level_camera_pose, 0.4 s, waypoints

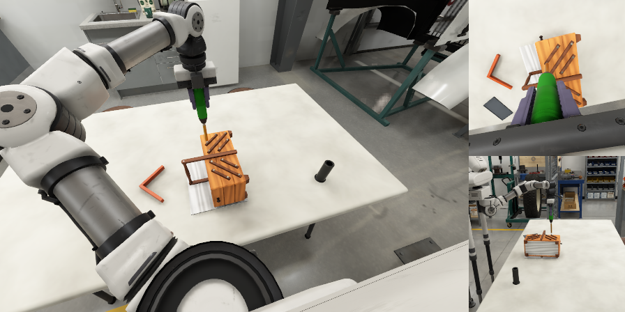R -110 328 508, 0 100 0, 97 0 26, 32. Base. Head -16 49. Camera 669, 0 76 65, 100 0 0
R472582377500600500597500526032 B500500500 E500500

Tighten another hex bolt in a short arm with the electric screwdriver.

R473581375500600500597500526023
